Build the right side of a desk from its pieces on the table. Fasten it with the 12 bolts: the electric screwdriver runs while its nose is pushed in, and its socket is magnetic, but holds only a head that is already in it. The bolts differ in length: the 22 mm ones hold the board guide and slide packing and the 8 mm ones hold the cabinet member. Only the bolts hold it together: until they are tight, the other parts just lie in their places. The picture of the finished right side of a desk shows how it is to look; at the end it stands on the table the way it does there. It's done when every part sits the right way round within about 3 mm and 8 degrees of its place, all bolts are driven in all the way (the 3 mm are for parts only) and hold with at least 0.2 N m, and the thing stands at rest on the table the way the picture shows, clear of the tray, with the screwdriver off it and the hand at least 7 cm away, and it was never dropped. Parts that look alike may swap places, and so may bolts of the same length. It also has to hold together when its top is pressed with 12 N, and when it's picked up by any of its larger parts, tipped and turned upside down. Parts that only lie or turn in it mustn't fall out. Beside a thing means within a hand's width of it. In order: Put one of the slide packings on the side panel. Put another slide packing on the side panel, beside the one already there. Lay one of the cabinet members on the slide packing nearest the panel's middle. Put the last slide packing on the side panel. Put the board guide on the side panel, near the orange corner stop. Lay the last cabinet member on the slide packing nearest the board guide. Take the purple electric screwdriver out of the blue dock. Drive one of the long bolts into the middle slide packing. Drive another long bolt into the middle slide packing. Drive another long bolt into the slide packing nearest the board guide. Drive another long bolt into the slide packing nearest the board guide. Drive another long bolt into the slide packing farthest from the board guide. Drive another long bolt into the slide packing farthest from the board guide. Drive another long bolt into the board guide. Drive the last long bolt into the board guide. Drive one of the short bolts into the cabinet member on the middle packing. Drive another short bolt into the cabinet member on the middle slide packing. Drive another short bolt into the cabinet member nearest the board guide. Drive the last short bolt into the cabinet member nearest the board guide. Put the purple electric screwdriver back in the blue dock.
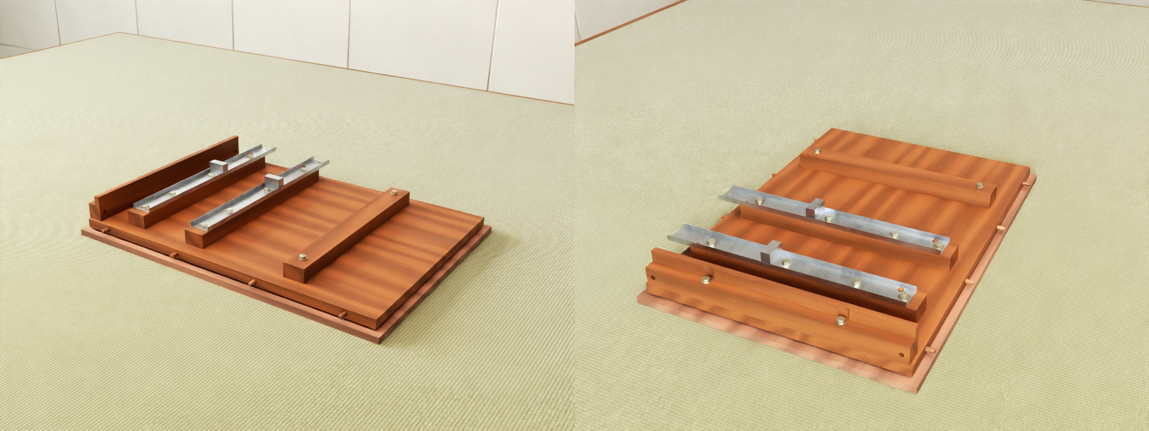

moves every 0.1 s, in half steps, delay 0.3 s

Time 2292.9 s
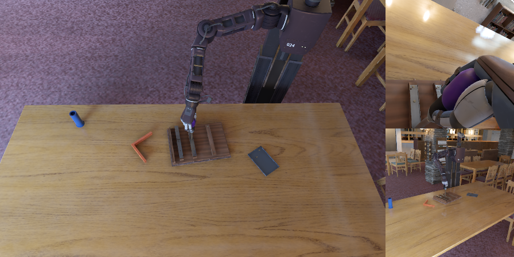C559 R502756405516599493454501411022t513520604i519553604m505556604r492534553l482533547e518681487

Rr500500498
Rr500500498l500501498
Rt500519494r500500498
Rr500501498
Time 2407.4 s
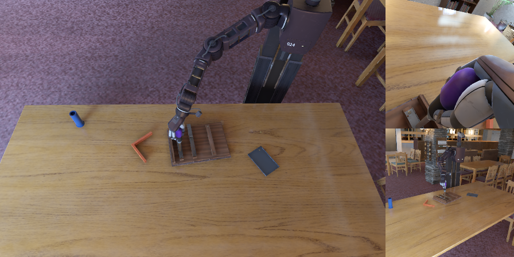C559 R485754391515597482423500436023t512521604i519556605m505557604r491536547l482535542e526691472

hold
hold
hold
hold
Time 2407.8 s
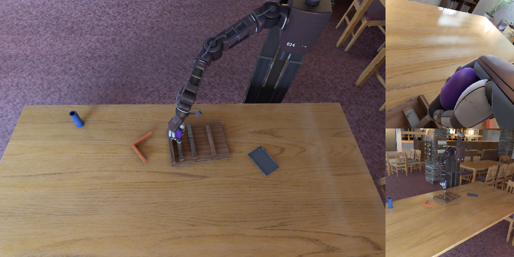C559 R486754390515597482423500436023t512521604i519556605m505557604r491536547l482535542e526691472

hold
hold
hold
hold
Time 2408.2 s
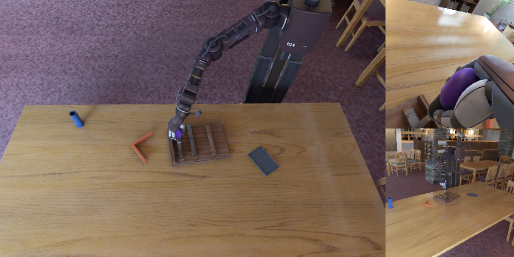C559 R485754390515597482423500436023t512521604i519556605m505557604r491536547l482535542e526691472

hold
hold
hold
hold
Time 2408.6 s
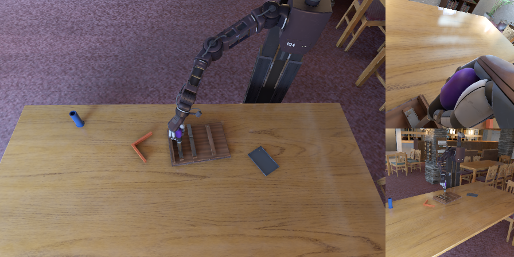C559 R485754390515597482423500436023t512521604i519556605m505557604r491536547l482535542e526691472

hold
hold
hold
hold
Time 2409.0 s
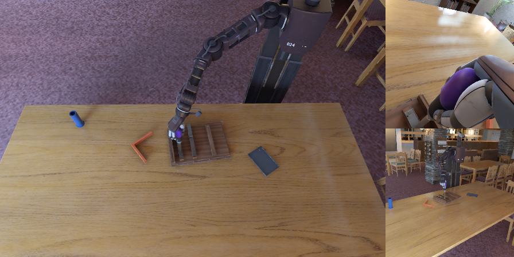C559 R485754390515597482423500436023t512521604i519556605m505557604r491536547l482535542e526691472

hold
hold
hold
hold
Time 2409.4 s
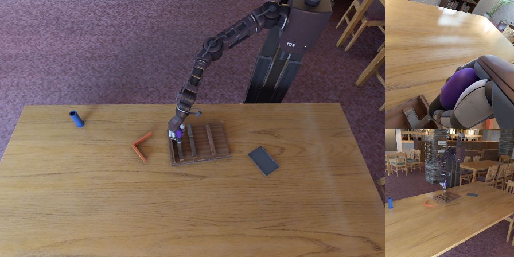C559 R485754390515597482423500436023t512521604i519556605m505557604r491536547l482535542e526691472

hold
hold
hold
hold
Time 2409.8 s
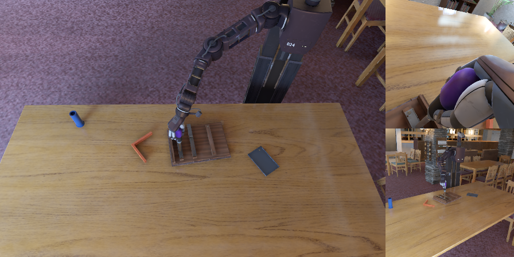C559 R485754390515597482423500436023t512521604i519556605m505557604r491536547l482535542e526691472

hold
hold
hold
hold
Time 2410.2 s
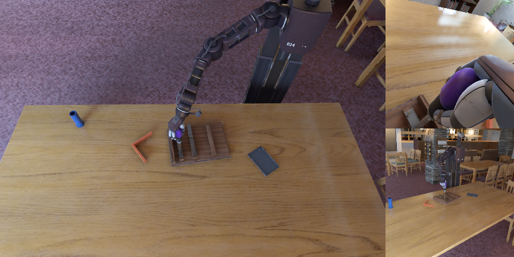C559 R485754390515597482423500436023t512521604i519556605m505557604r491536547l482535542e526691472

hold
hold
hold
hold
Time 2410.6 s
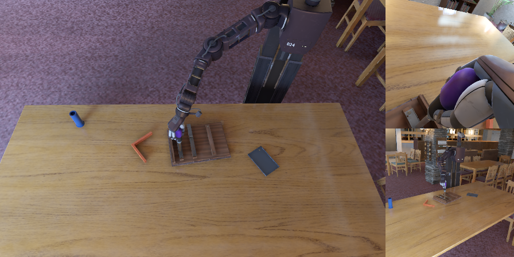C559 R485754390515597482423500436023t512521604i519556605m505557604r491536547l482535542e526691472

hold
hold
hold
hold
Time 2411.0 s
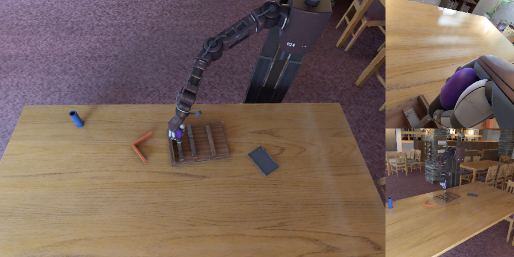C559 R485754390515597482423500436023t512521604i519556605m505557604r491536547l482535542e526691472

hold
hold
hold
hold
